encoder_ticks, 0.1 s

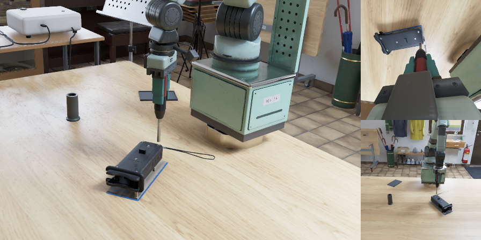R joints -20 21 -15 136 12 25 53, 324 13 967, -1 0 -100, -85 -53 0, 30. Camera 1019 914 1405, -59 -70 -40, -78 63 6
1815,2284,1881,3591,2190,2333,2655,30

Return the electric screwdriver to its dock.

1804,2260,1867,3585,2174,2363,2669,0
